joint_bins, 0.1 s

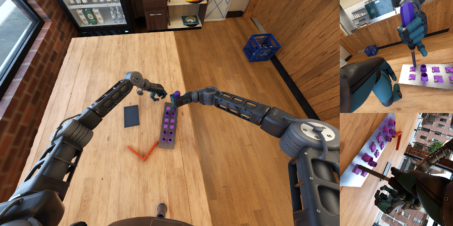R joints 79 28 -109 75 1 39 -12, 590 50 139, 59 74 -31, -79 60 -6, 0, tips 67 95 79, 21 30 72, 5 27 64, -12 29 62. L joints 51 30 -55 68 87 -64 -32, 600 117 60, -22 -14 -97, -53 85 0, 3, tips 17 -34 106, 18 -60 108, 7 -44 74, -10 -40 66. Torso joints 330. Base. Head 7 66. Camera 220 7 711, 41 5 -91, 12 -99 0

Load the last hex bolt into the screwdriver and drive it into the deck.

127 128 128 127 128 128 128 0 128 128 128 128 128 128 128 128 128 128 128 128 128 128 128 128 128 128 128 9 128 128 128 128 128 128 128 128 128 128 128 128 128 128 128 128 128 128
